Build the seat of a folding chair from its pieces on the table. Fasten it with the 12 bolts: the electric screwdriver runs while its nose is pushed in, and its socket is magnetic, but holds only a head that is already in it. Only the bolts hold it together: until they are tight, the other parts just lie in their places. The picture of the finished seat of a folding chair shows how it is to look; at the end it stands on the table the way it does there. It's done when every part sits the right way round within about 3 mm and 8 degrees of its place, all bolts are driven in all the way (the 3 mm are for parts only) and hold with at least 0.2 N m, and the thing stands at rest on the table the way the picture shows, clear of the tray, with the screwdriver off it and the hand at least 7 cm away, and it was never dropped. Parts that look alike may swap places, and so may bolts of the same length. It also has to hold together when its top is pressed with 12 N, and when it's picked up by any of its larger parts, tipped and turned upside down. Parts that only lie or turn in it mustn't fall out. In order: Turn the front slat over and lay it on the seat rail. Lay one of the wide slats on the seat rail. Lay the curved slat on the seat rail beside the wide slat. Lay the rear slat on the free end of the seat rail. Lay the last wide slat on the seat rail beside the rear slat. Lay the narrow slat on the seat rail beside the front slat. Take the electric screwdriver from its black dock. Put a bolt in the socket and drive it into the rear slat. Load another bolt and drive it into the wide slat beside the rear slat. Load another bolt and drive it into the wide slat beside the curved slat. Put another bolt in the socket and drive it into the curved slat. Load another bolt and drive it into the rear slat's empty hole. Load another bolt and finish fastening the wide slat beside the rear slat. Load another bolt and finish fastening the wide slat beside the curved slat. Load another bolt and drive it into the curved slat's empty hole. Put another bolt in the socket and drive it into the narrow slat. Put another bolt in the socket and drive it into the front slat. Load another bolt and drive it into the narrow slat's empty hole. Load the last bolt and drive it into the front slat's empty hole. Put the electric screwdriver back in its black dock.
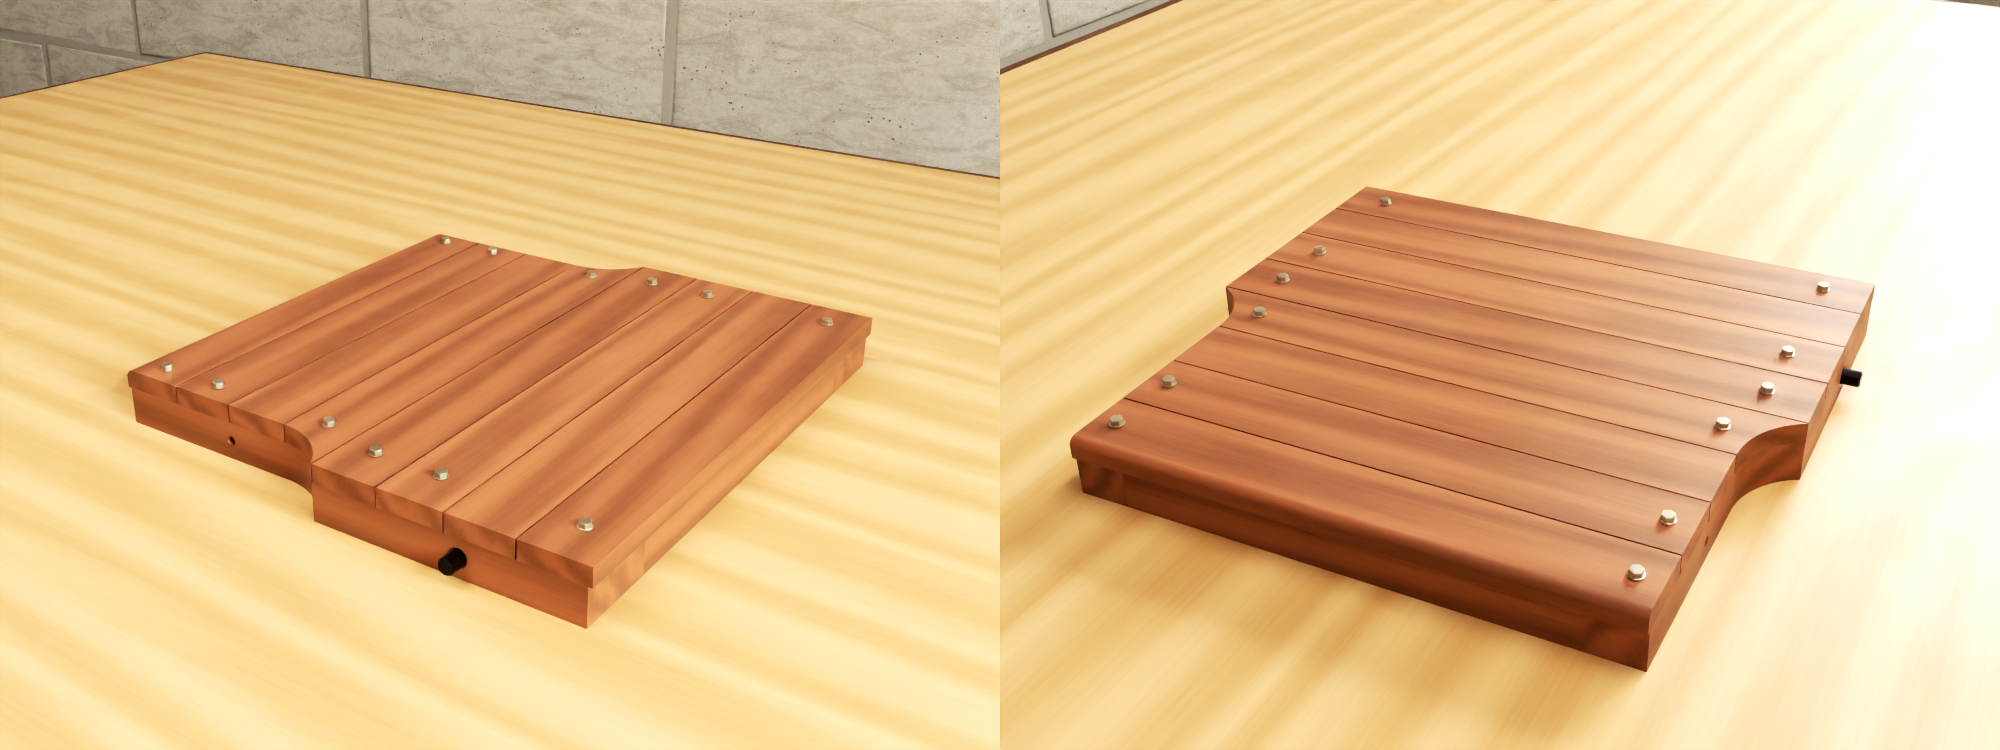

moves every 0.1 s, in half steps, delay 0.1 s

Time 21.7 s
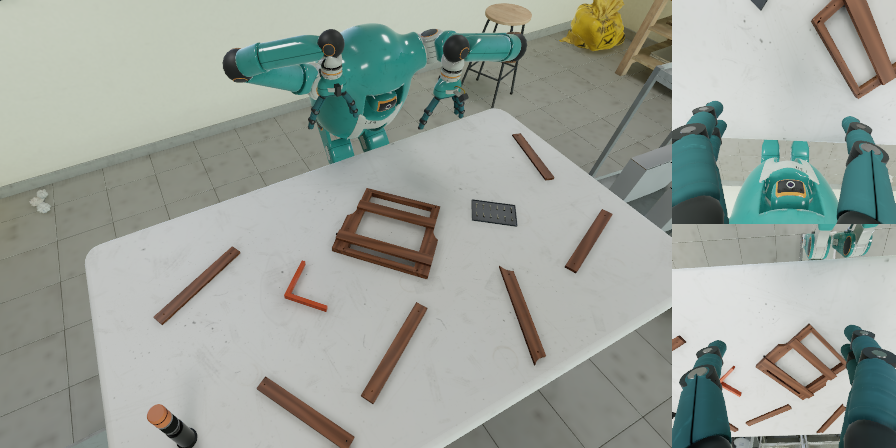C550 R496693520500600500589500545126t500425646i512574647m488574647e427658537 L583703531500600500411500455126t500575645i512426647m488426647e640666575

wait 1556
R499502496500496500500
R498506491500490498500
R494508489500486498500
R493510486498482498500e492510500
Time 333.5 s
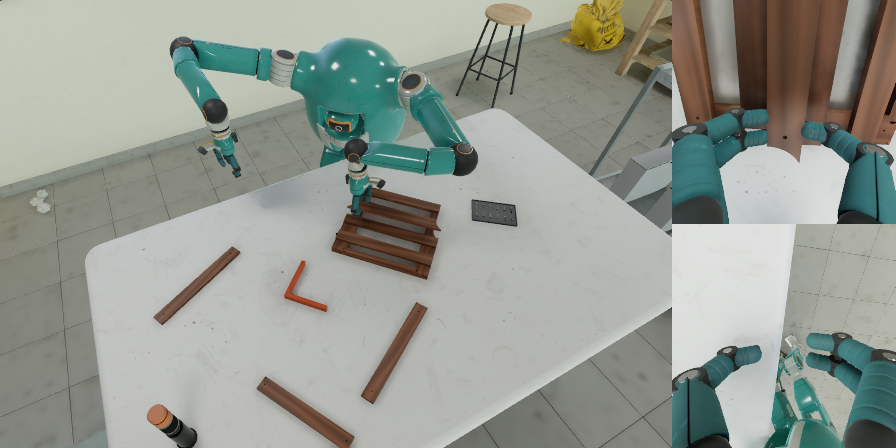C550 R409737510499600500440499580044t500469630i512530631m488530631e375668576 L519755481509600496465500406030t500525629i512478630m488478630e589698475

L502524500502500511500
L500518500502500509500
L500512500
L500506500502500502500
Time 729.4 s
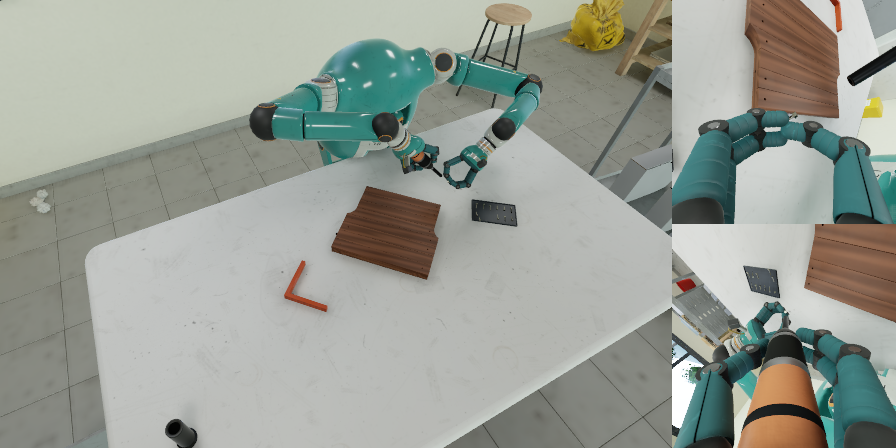C550 R566708482559575530419557515026t500478645i512521646m488521646e458662470 L591741496434567467425442532000t500506628i512496629m488497629e669706579

R526532514491488496500
R516520510495494497500
R509512506
R503502503 L500498502
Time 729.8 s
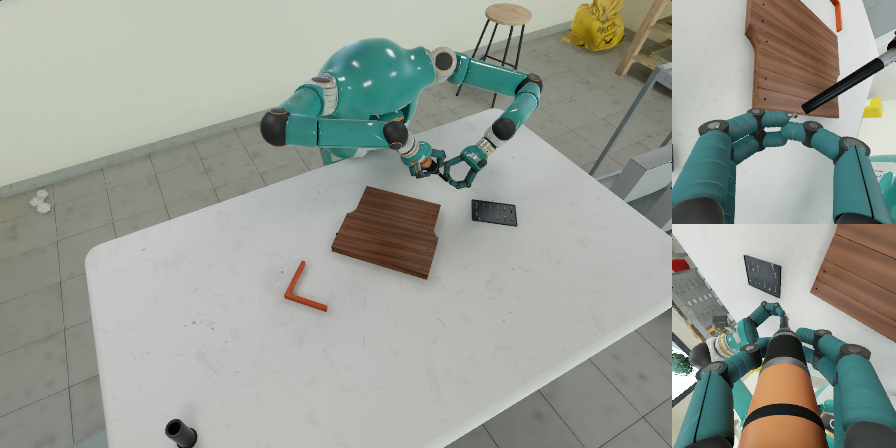C550 R571714485559575530421561504026t500478645i512521646m488521646e462663468 L591742496434567467425442532000t500506628i512496629m488497629e669706579

R502500500
hold
hold
hold
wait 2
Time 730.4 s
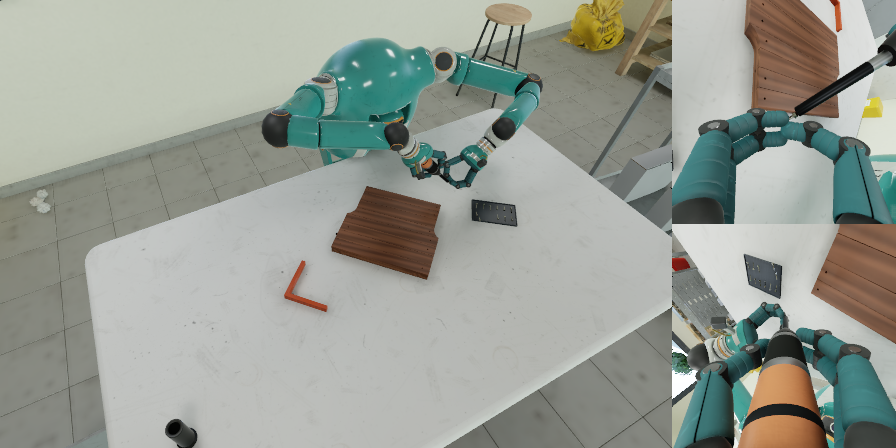C550 R572714485559575530421561504026t500478645i512521646m488521646e463664467 L591741496434567467425442532000t500506628i512496629m488497629e669705579

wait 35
R502500502
R505502507
R505502505
hold
Lt500499500i500501500m500501500
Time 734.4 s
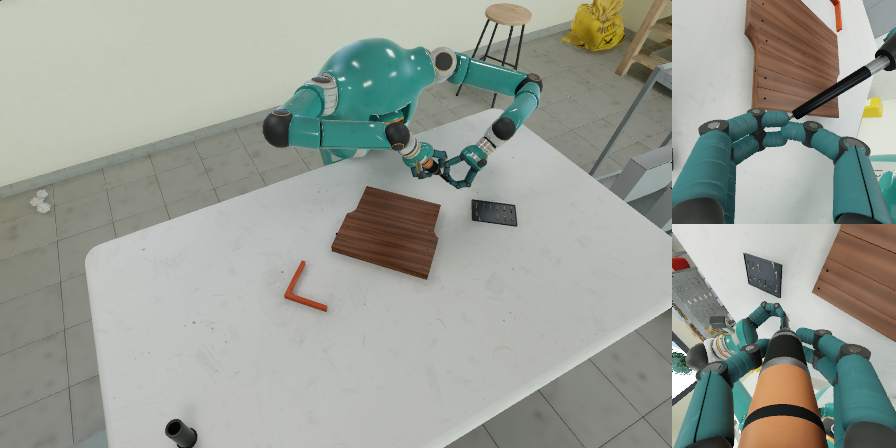C550 R573715486559575529421561504026t500478645i512521646m488521646e464663467 L591741496434567467425442532000t500506628i512496629m488497629e669705579

hold
hold
hold
hold
hold
hold
hold
hold
hold
hold
hold
hold
hold
hold
Rt500517493
hold
hold
hold
Rm500488496
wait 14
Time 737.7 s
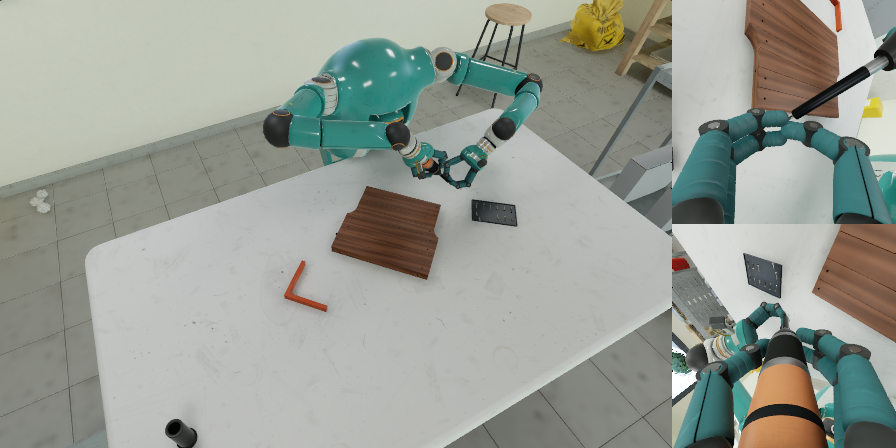C550 R573715486559575529421561504026t500478645i512521646m488521646e464663467 L591741496434567467425442532000t500506628i512496630m488496630e669705579

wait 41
Ri500486495
hold
hold
hold
hold
hold
hold
hold
hold
hold
hold
hold
hold
hold
hold
hold
hold
hold
hold
hold
hold
hold
hold
hold
hold
hold
hold
hold
hold
Lm500501500
Lt500503500i500497500m500497500
Lt500507501i500492501m500492501
Lt500508501i500491501m500491501
R498498500
L500502500m500497500
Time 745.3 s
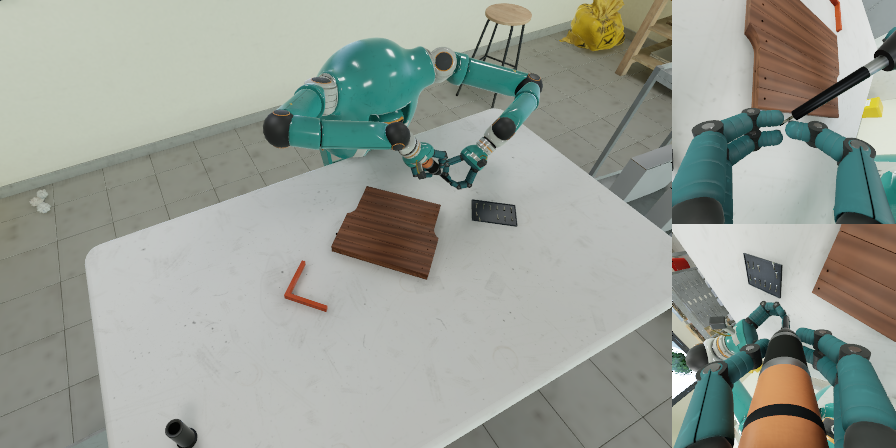C550 R573715486559575529421561504026t500478645i512521646m488521646e464664467 L591741496434567467425442532006t500513629i512489631m488489631e669705579

hold
L500500500
hold
hold
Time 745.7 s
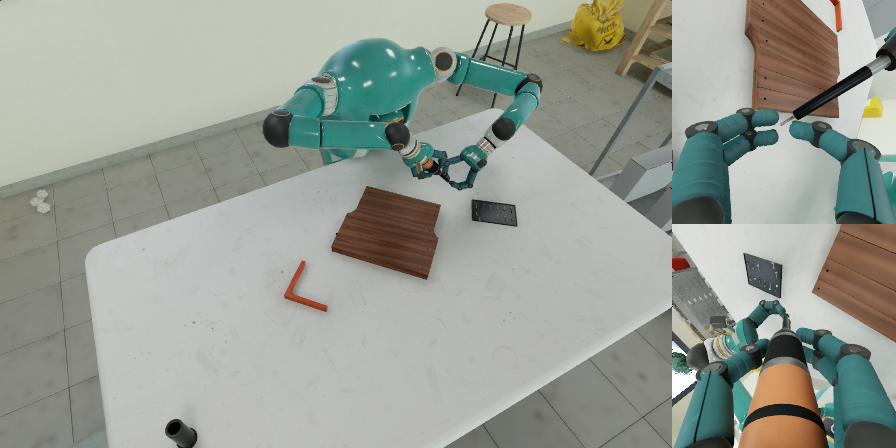C550 R573715486559575530421561504026t500478645i512521646m488521646e463664467 L591741496434567467425442532010t500514629i512487631m488487631e669706579

R498498498 L502498500
R495494497 L505494503
R487492493499500504500 L515490505501500496500
R476490487497500505500 L528490504504500491500
R460488479496502509500 L542496495512500482500
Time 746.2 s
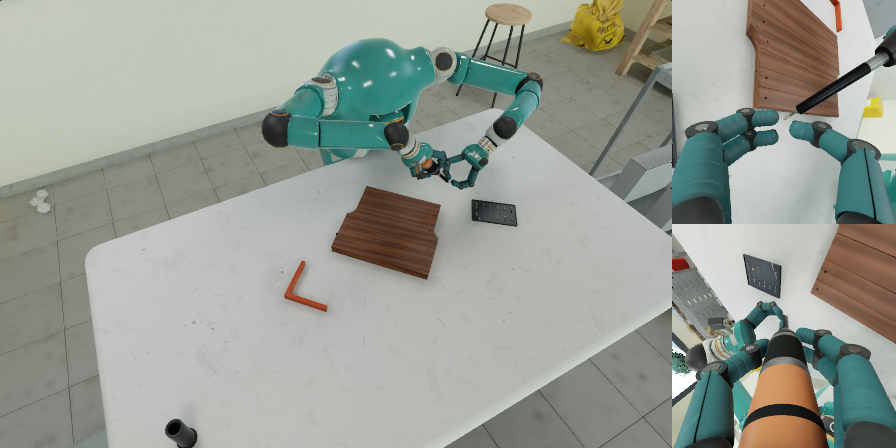C550 R571714485558576529420560504026t500478645i512521646m488521646e462663468 L592740496435568467424443532010t500514629i512487631m488487631e669704580

R442490473495504515500 L554506485518498471500
R430492466494504519500 L566516477523498460500
R423494461491504523500e460486524 L573524473529498453500
R419496458491504523500 L578534470531496449500
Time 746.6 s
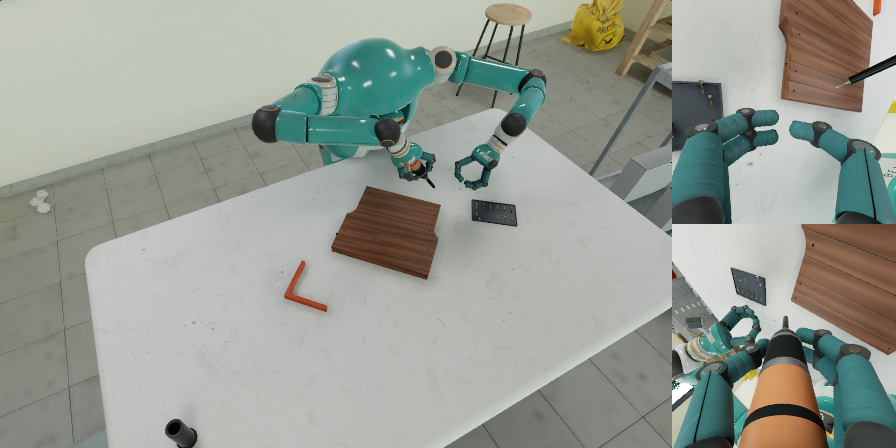C550 R557713478550583524414550504026t500478645i512521646m488521646e453661472 L606743493454586478412459524010t500514629i512487631m488487631e668698570

R419498458491504523500 L581542468530496447500
R418498456491504525500 L581546468528498447500e467482423
R418500456491504525500 L574550469527498449500
R418504454489506524500 L566550471524496454500
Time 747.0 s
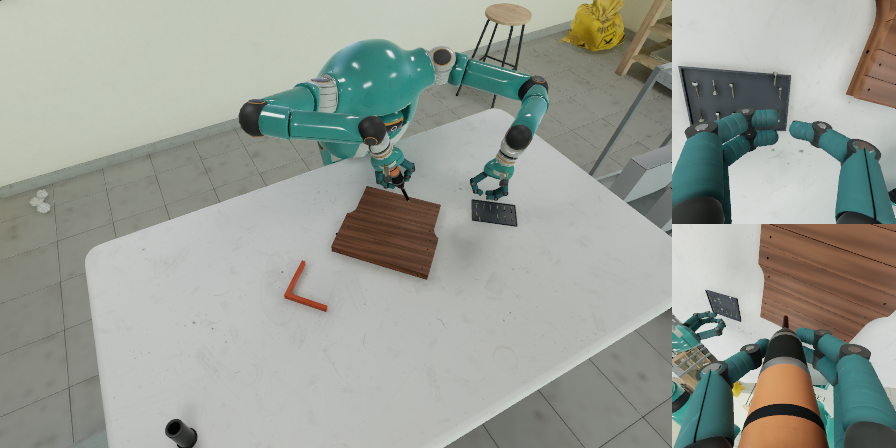C550 R541713470537591518407537504026t500478645i512521646m488521646e447661476 L622751488485599496402486516010t500514629i512487631m488487631e663696558

R418508454489506524500 L552554478518498463500
R421510456491506523500 L536550485512498474500
R421514460491504523500e476500517 L520544492508500483500
R420516462489504522500 L509536496
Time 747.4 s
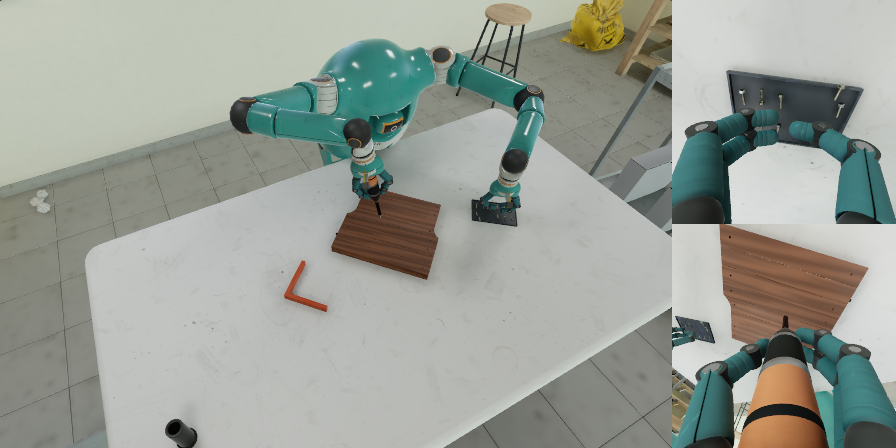C550 R521715458520598509402520506026t500478645i512521646m488521646e439661480 L635763483513599511402511513010t500514629i512487631m488487631e655699545

R422516463489504522500 L502526498
R431520467492504519500 L500518502
R447524472493504515500 L498510500
R465524482494504511500 L500508500
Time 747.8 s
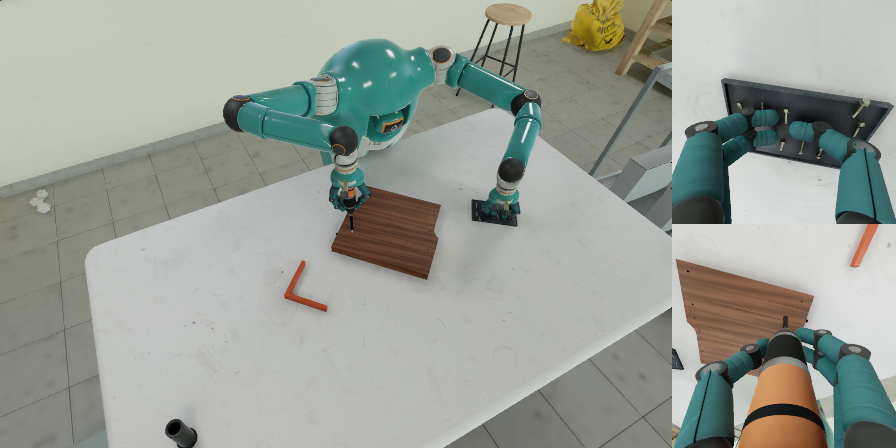C550 R507719451507600502401507508026t500478645i512521646m488521646e435663483 L635767483515598512402513514009t500514629i512487631m488487631e655700545

R480524489
R493520494497500503500 Lt500501502
R498514498 Lt500502502
R502508498
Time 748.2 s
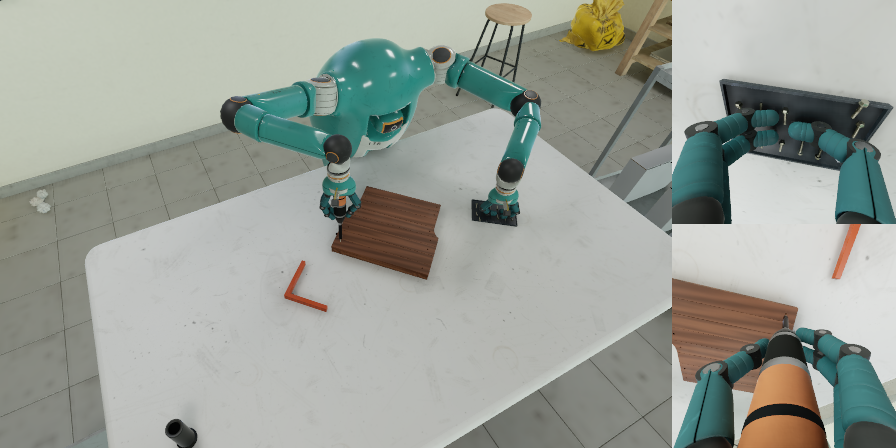C550 R501725449502600499400502509026t500478645i512521646m488521646e434664484 L635767483515598511402513514009t500513628i512487630m488487631e655700545

Lt500502503
hold
Lt500503503
Lt500503503
hold
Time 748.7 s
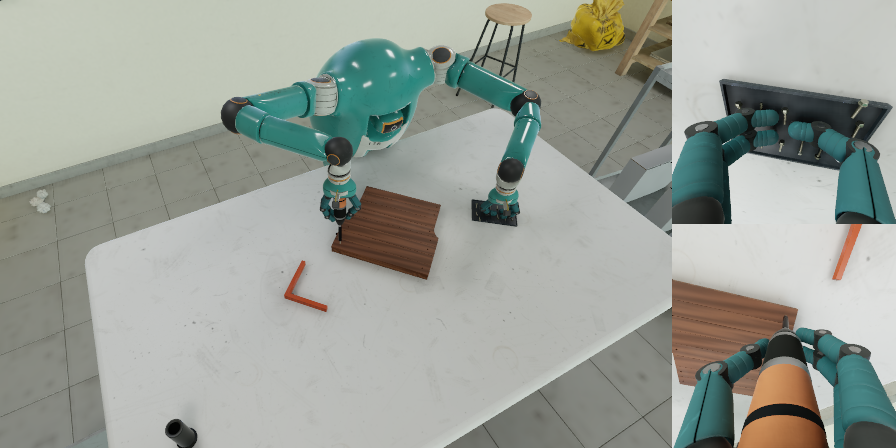C550 R501726448502600499400502509026t500478645i512521646m488521646e434665483 L635767483515598511402513514009t500513628i512487631m488487631e655700545

Lt500503504
Lt500504504
hold
hold
Lt500504504
hold
Lt500505504
hold
hold
hold
Lt500505504
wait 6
Rt500517494 Lt500505504
hold
hold
Lt500506505
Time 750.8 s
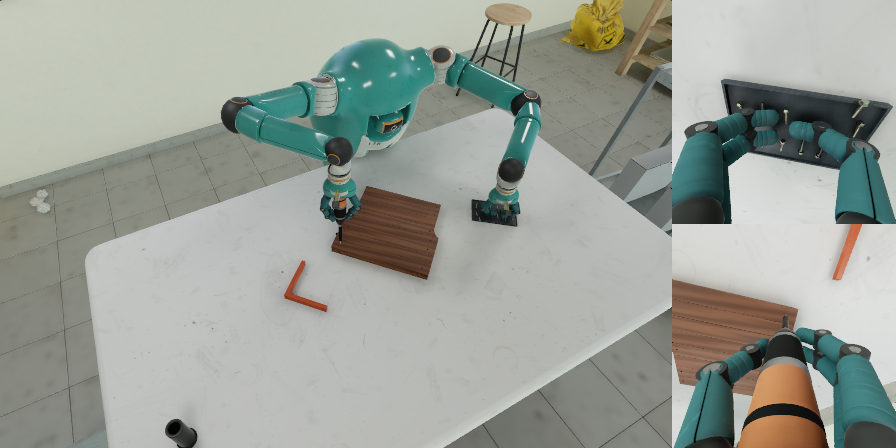C550 R501726448502600499400502509026t500478645i512521646m488521646e434665483 L636767483515598511402513514010t500514629i512487631m488487631e655700545

hold
Rt500516494i500487495
hold
hold
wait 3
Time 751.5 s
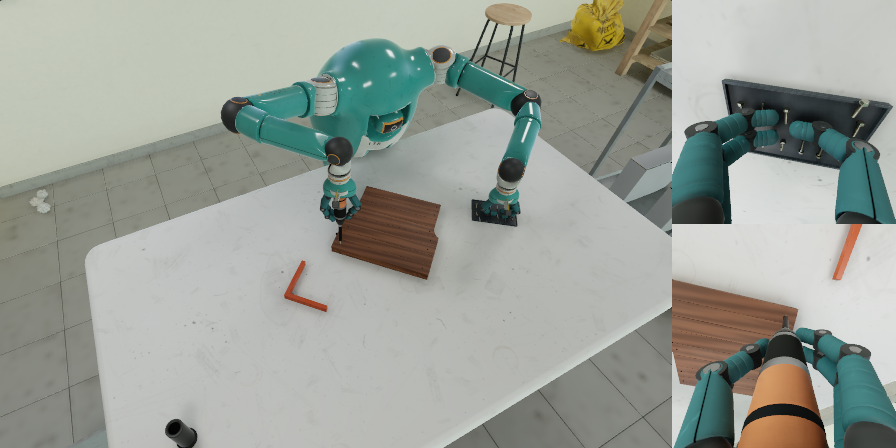C550 R501726448502600499400502509026t500478645i512521646m488521646e434665483 L636767483515598511402513514010t500514630i512487631m488487631e655700545

Lt500505504
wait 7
Lt500505503
hold
hold
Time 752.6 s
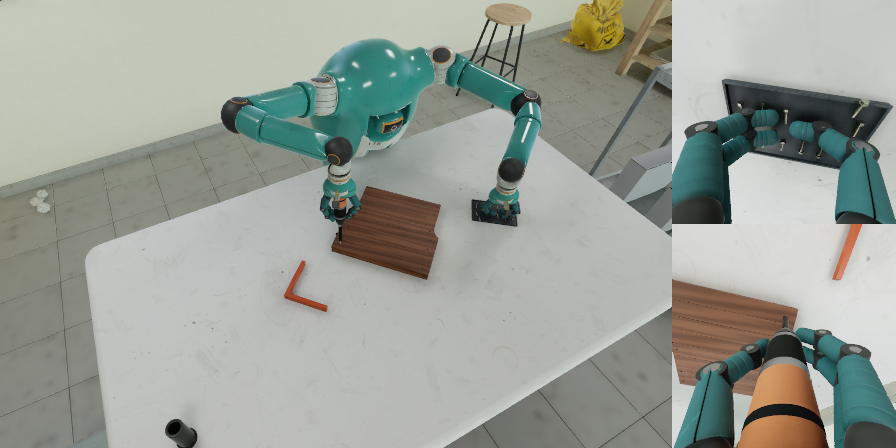C550 R501726448502600499400502509026t500478645i512521646m488521646e434665483 L636767483515598511402513514010t500514630i512487631m488487631e655700545

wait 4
Lt500505504
hold
Lt500503503i500502500m500502500
R500502500 Lt500497501i500505500m500505500
R500508502 Lt500496500i500505500
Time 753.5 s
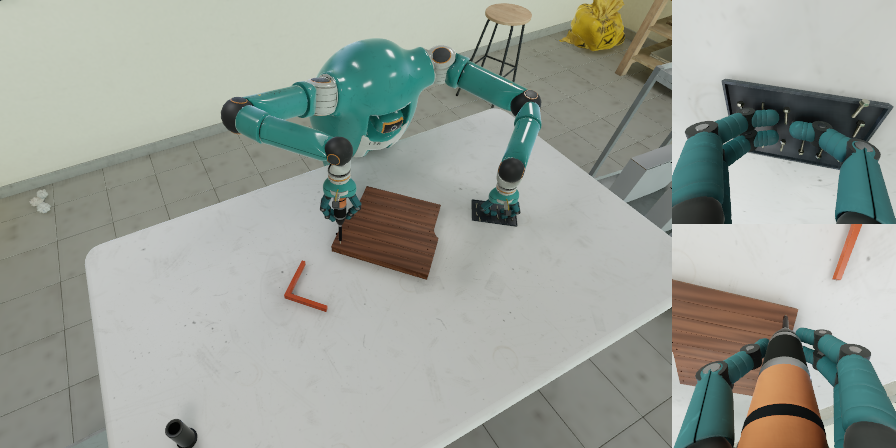C550 R501726449502600499400502509026t500478645i512521646m488521646e434665483 L635767483515598511402513514007t500513629i512488631m488489631e655700545

Lt500496500i500505500m500505500
R500502500 Lt500497501i500505500m500505500
Lt500497501
Lt500497501i500503501
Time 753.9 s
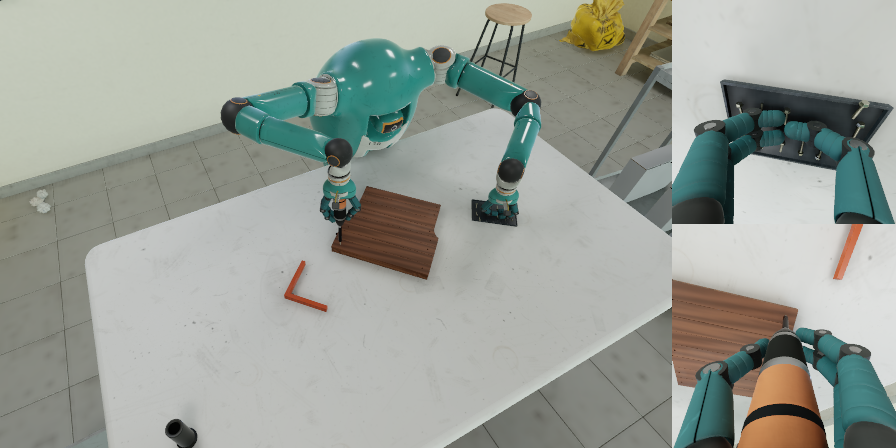C550 R501727449502600499400502509026t500478645i512521646m488521646e434665483 L635767483515598511402513514000t500509629i512494630m488494631e655700545

Lt500499501i500499501
Lt500500499i500501500m500502499
Lt500499498i500502499m500503498
Lt500498498i500503499m500504498
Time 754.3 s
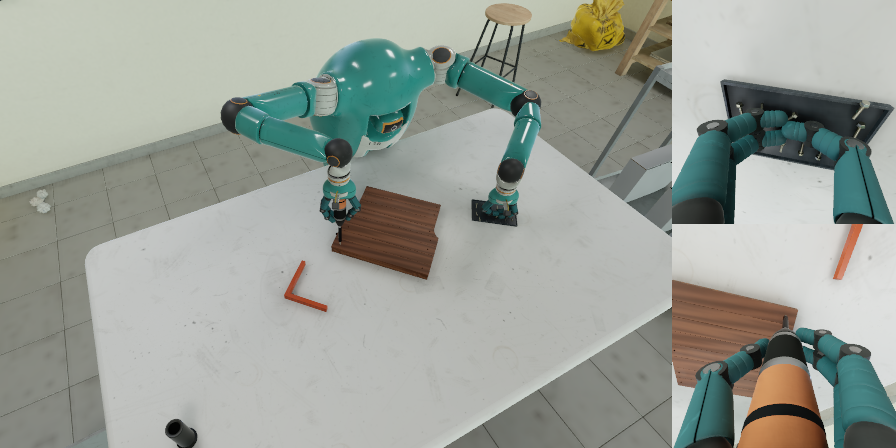C550 R501727449502600499400502509026t500478645i512521646m488521646e434665483 L636767483515598511402513514000t500507628i512496629m488496630e655700545

Lt500498499i500502500
Lt500499500m500502499
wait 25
R500500500 L498504502
R502504498 L498502502
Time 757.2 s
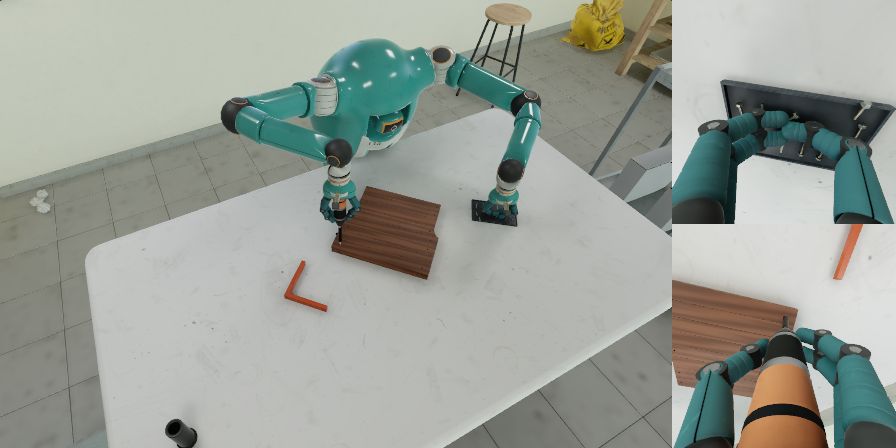C550 R501727449502600499400502509026t500478645i512521646m488521646e434665483 L636768483515598511402513514000t500507628i512496629m488498630e655700545

R502508498 L498496500
R500508500 L498490500
R500506500 L498480502
R500504500t500517493 L497468503
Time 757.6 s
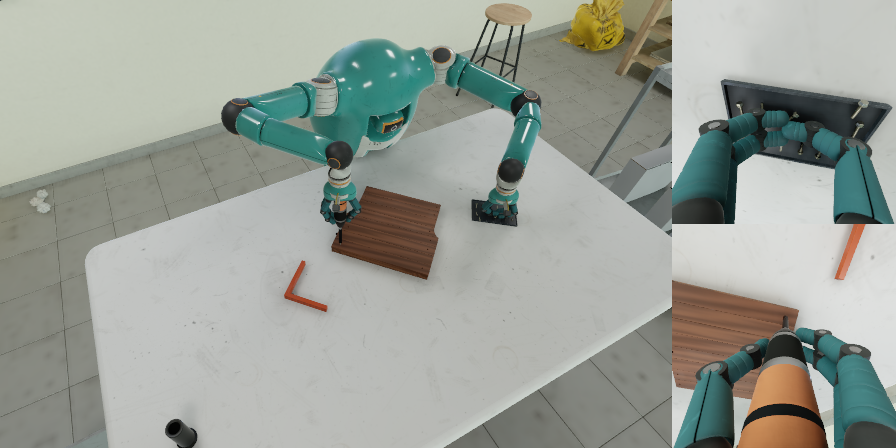C550 R501729448501600499400502509026t500478645i512521646m488521646e434665483 L635766483515598511402513514000t500507628i512497629m488498630e655699545

R500506500 L493460505497500503500
R500512500 L480454506494500511500
R500516500t500517493i500486495m500487496 L469452510489500520500
R498516502t500518493 L455454517485502530500
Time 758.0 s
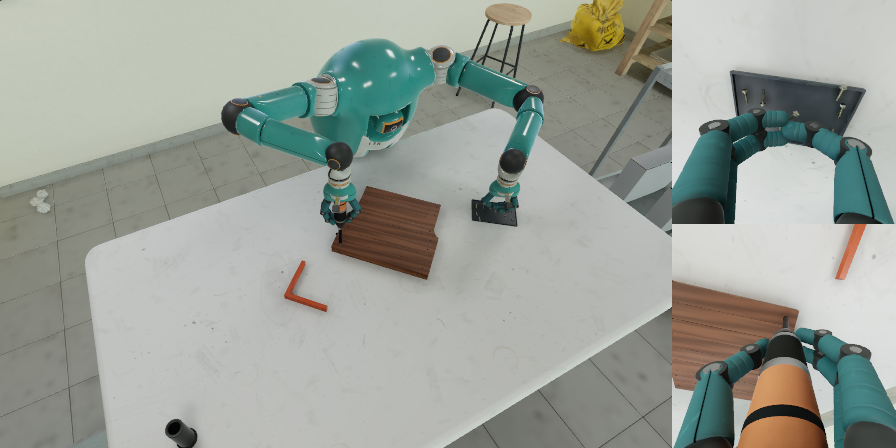C550 R501730449502600499400502509026t500478645i512521646m488521646e434665483 L632757484510599508401508514000t500507628i512497629m488498630e658696549

R498516502 L444460521482502537500
Ri500485495 L436466521479502542500
L430470522476504544500
R500516500 L427476523476504546500
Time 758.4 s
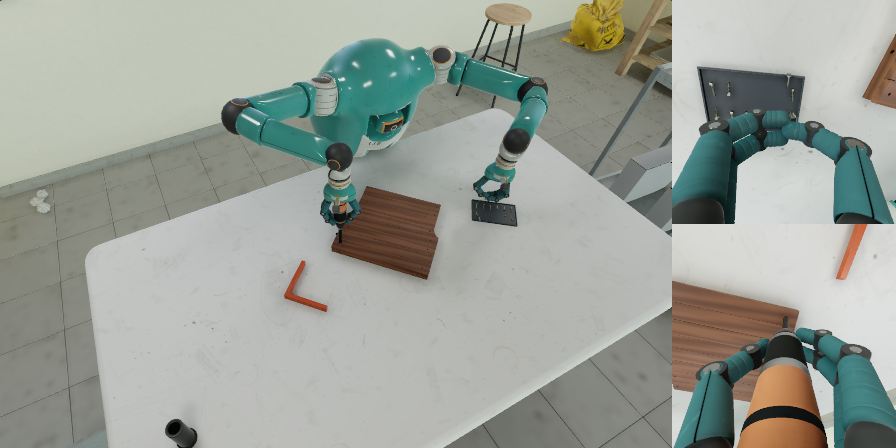C550 R501730449502600498400502509026t500478645i512521646m488521646e434666483 L619749488482598493403484516000t500507628i512497629m488498630e664696560

L425480525473504547500
L425484525473502547500
L427488523474502545500
L437492519477502540500
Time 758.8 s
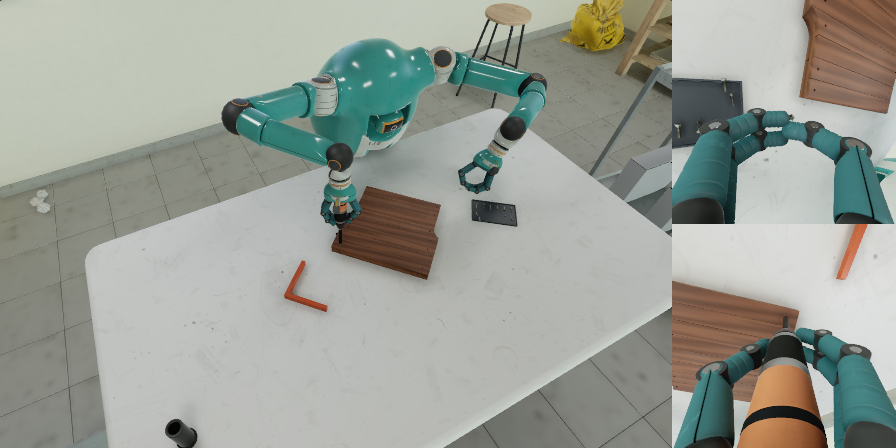C550 R501731449501600498400501509026t500478645i512521646m488521646e434666483 L602744493451584475413456525000t500507628i512497629m488498630e668702574

L450494516483502531500
L463496510487502522500e503514525
R498514500 L479498504493502513500
Ri500486495 L492500500497500505500
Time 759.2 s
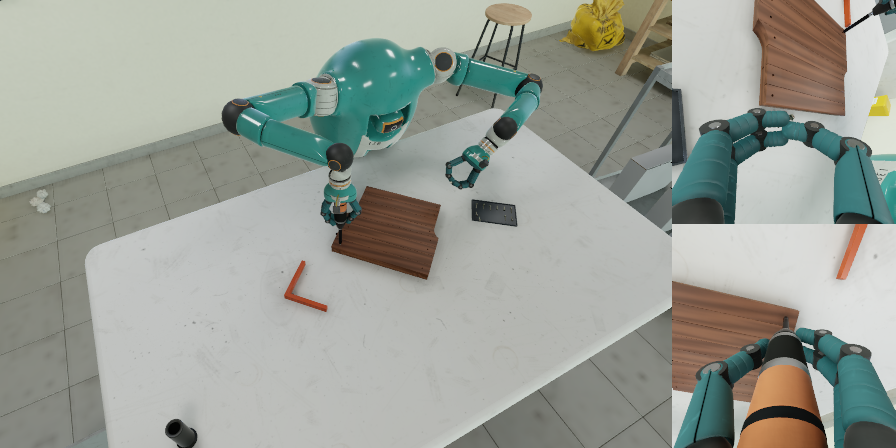C550 R501731449501600498400501509026t500478645i512521646m488521646e434666483 L592742496436569467423444532000t500507628i512497629m488498630e669706579

R498514500 L500502498500500502500
hold
R498516500 L500500498
hold
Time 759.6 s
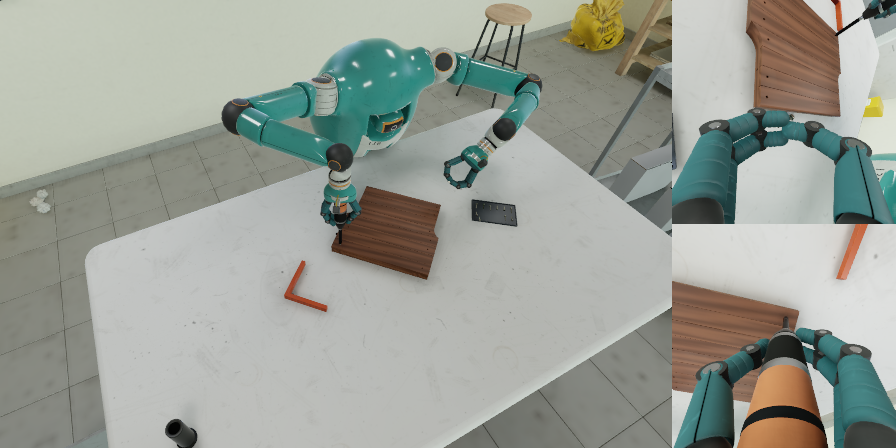C550 R501731449501600499400501509026t500478645i512521646m488521646e434666483 L591742496434567467425442532000t500507628i512497629m488498630e669706580

Rm500486496
hold
hold
hold
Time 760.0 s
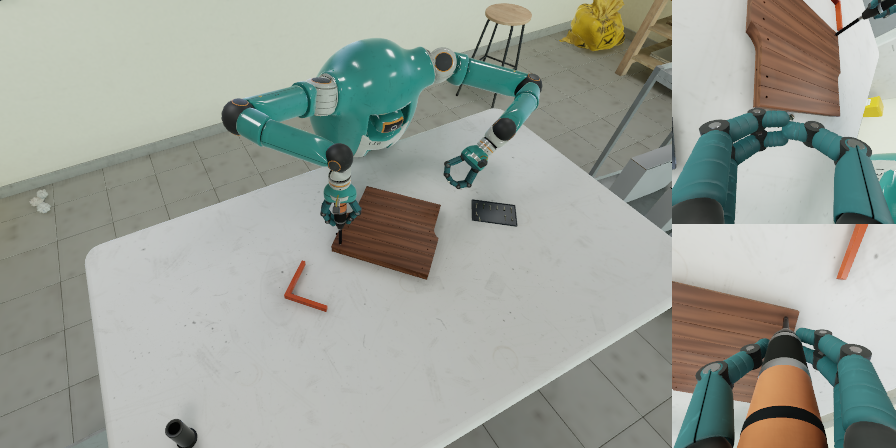C550 R501731449501600499400501509026t500478645i512521646m488521646e434666483 L591742496434567467425442532000t500507628i512497629m488498630e669706580

hold
hold
R500516500
hold
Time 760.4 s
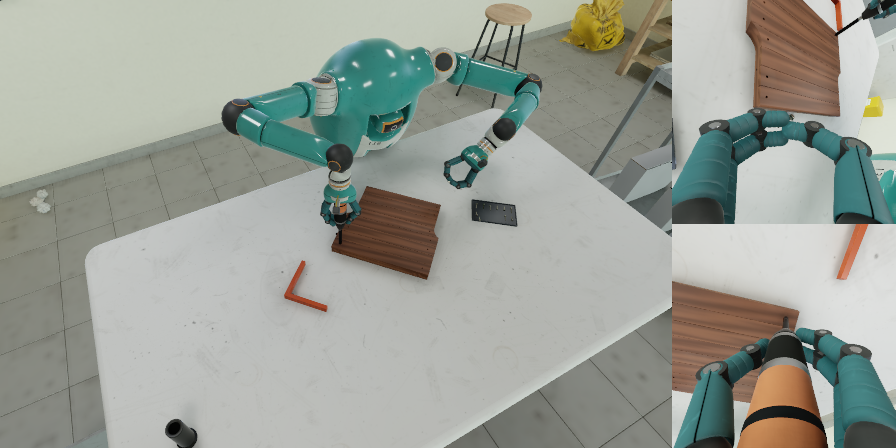C550 R501731449501600499400501509026t500478645i512521646m488521646e434666483 L591742496434567467425442532000t500507628i512497629m488498630e669706580

hold
hold
hold
hold
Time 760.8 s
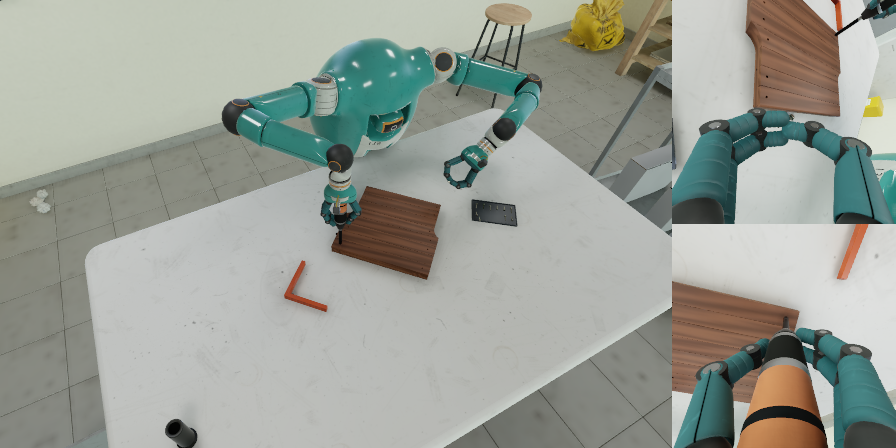C550 R501731449501600499400501509026t500478645i512521646m488521646e434666483 L591742496434567467425442532000t500507628i512497629m488498630e669706580

hold
R498516500
hold
hold
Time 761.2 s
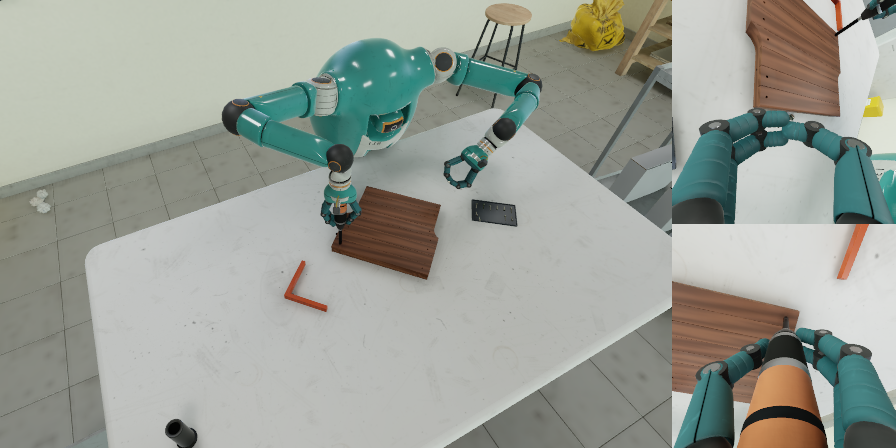C550 R501732449501600499400501509026t500478645i512521646m488521646e434666483 L591742496434567467425442532000t500507628i512497629m488498630e669706580

hold
hold
hold
R498516500
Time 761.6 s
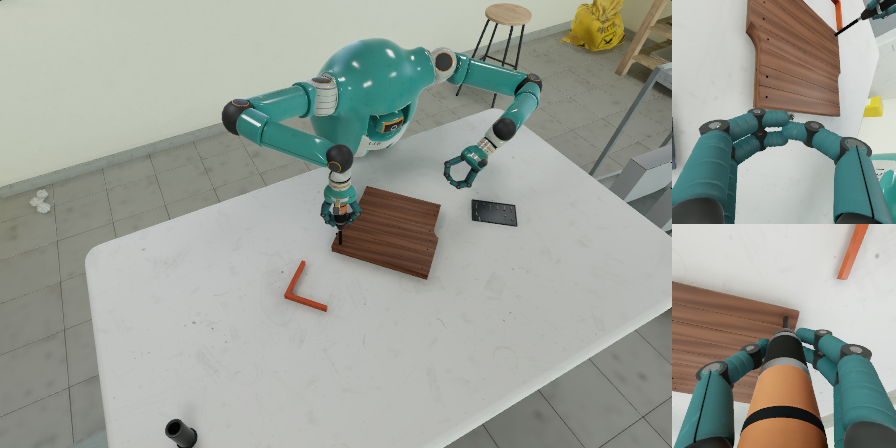C550 R501732449501600499400501509026t500478645i512521646m488521646e434666483 L591742496434567467425442532000t500507628i512497629m488498630e669706580

hold
hold
hold
hold
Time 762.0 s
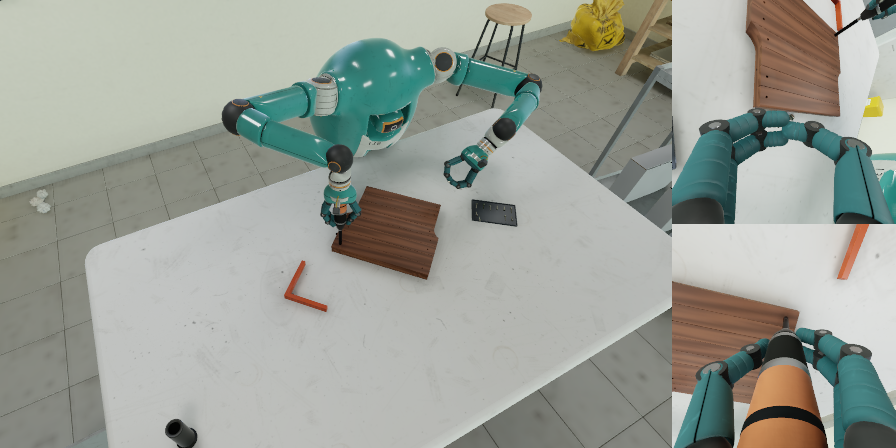C550 R501732449501600499400501509026t500478645i512521646m488521646e434666483 L591742496434567467425442532000t500507628i512497629m488498630e669706580

hold
Ri500486496
hold
Rm500486495
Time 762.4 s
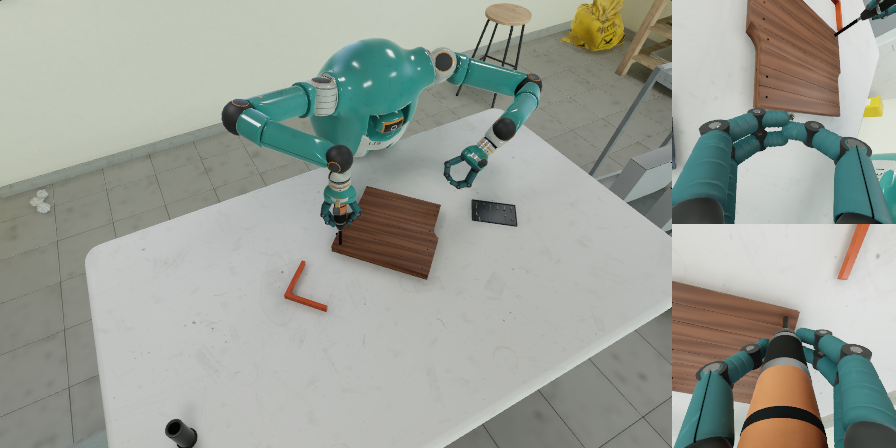C550 R501732449501600499400502509026t500478645i512521646m488521646e434666483 L591742496434567467425442532000t500507628i512497629m488498630e669706580

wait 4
R498512500t500519493
R498506502502496498500
R498500500
R500494500500498500500
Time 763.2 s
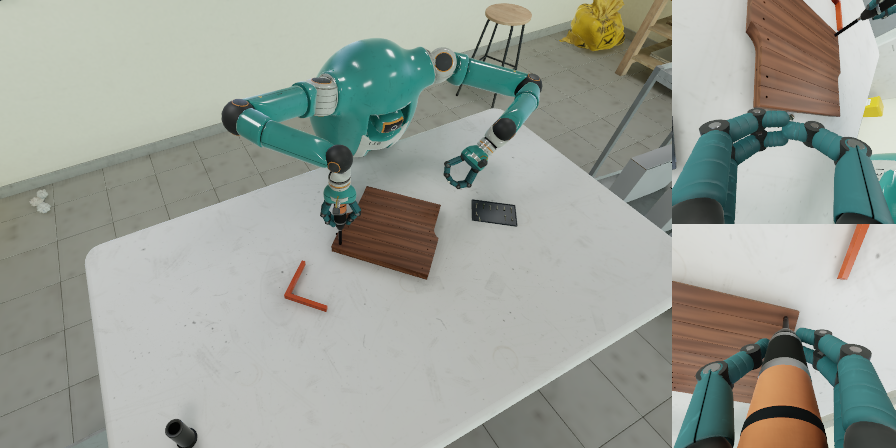C550 R501732449502600499400502507026t500478645i512521646m488521646e434666483 L591742496434567467425442532000t500507628i512497629m488498630e669706580

R500492502500498500500t500518493
R500490502m500487496
R500488500
Rt500518493i500487496
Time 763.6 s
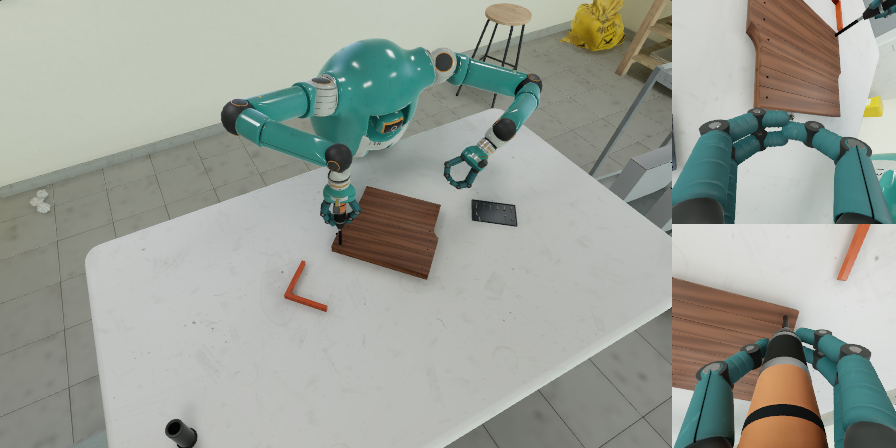C550 R501730449502600499400502506026t500478645i512521646m488521646e434666483 L591742496434567467425442532000t500507628i512497629m488498630e669706580

Rt500517493
hold
Rm500488496
hold
hold
hold
hold
hold
hold
hold
hold
hold
hold
hold
hold
hold
hold
hold
hold
hold
hold
hold
hold
hold
hold
hold
hold
hold
hold
hold
hold
hold
hold
hold
hold
hold
hold
hold
hold
hold
hold
hold
hold
hold
hold
hold
Ri500488496
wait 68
R500496500
R500490500
